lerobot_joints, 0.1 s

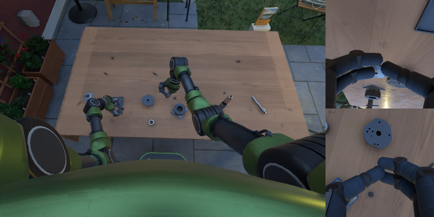R joints -18 25 57 17 -108 -14, 537 19 178, 8 48 -88, 89 35 28, 0, tips 0 -2 137, 12 6 141, -12 6 141. L joints 28 -3 74 43 -50 147, 443 289 81, -2 -44 -90, 99 11 -7, 2, tips 0 10 127, 12 -5 128, -12 -13 131. Torso joints 825. Base. Camera 90 3 1045, 36 1 -93, 3 -100 0
{"right_j1.pos": -17.6, "right_j2.pos": 24.8, "right_j3.pos": 56.5, "right_j4.pos": 17.4, "right_j5.pos": -108.2, "right_j6.pos": -14.3, "right_grip.pos": 0, "right_thumb_x.pos": 0.0, "right_thumb_y.pos": -2.0, "right_thumb_z.pos": 136.8, "right_index_x.pos": 11.5, "right_index_y.pos": 5.9, "right_index_z.pos": 140.9, "right_middle_x.pos": -11.5, "right_middle_y.pos": 5.9, "right_middle_z.pos": 140.9, "left_j1.pos": 27.8, "left_j2.pos": -2.7, "left_j3.pos": 74.4, "left_j4.pos": 42.6, "left_j5.pos": -50.4, "left_j6.pos": 146.9, "left_grip.pos": 2, "left_thumb_x.pos": 0.0, "left_thumb_y.pos": 10.2, "left_thumb_z.pos": 127.5, "left_index_x.pos": 11.5, "left_index_y.pos": -5.1, "left_index_z.pos": 127.8, "left_middle_x.pos": -11.5, "left_middle_y.pos": -12.8, "left_middle_z.pos": 131.4, "t1.pos": 825.5, "forward.pos": 0.0, "left.pos": 0.0, "turn_left.pos": 0.0}

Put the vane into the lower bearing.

{"right_j1.pos": -21.5, "right_j2.pos": 21.5, "right_j3.pos": 59.7, "right_j4.pos": 21.1, "right_j5.pos": -105.8, "right_j6.pos": -18.1, "right_grip.pos": 0, "right_thumb_x.pos": 0.0, "right_thumb_y.pos": -10.0, "right_thumb_z.pos": 142.4, "right_index_x.pos": 11.5, "right_index_y.pos": 10.5, "right_index_z.pos": 144.5, "right_middle_x.pos": -11.5, "right_middle_y.pos": 10.5, "right_middle_z.pos": 144.5, "left_j1.pos": 22.0, "left_j2.pos": -2.5, "left_j3.pos": 74.3, "left_j4.pos": 51.6, "left_j5.pos": -53.3, "left_j6.pos": 144.1, "left_grip.pos": 0, "left_thumb_x.pos": 0.0, "left_thumb_y.pos": 4.2, "left_thumb_z.pos": 125.5, "left_index_x.pos": 11.5, "left_index_y.pos": -4.9, "left_index_z.pos": 127.8, "left_middle_x.pos": -11.5, "left_middle_y.pos": -2.8, "left_middle_z.pos": 125.3, "t1.pos": 825.5, "forward.pos": 0.0, "left.pos": 0.0, "turn_left.pos": 0.0}
